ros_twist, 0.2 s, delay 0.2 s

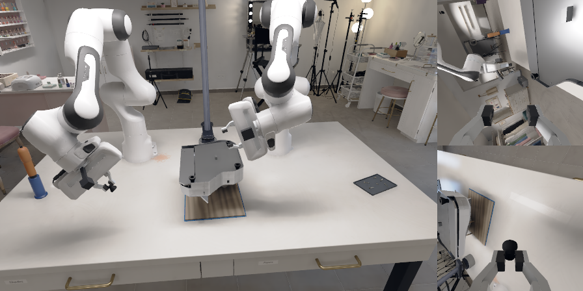R 572 -336 192, 1 59 -81, 30 -77 -56, 12. L 493 59 299, 0 -94 -34, 23 33 -92, 44. Camera 1289 -27 695, -88 6 -47, 7 100 -2

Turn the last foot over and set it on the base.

right_twist: {linear: {x: -0.052, y: 0.197, z: 0.077}, angular: {x: 0.55, y: 0.14, z: -0.12}}
right_gripper: {position: 0.000}
left_twist: {linear: {x: -0.021, y: 0.010, z: 0.029}, angular: {x: -0.48, y: 0.32, z: 0.03}}
left_gripper: {position: 0.044}
